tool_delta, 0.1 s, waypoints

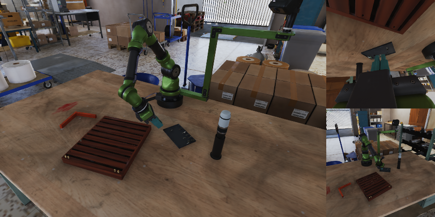R -16 500 639, 54 82 16, -26 -2 97, 6. Camera 586, 0 54 84, 100 -1 0

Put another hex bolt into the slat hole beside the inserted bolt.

R557498447509530517494
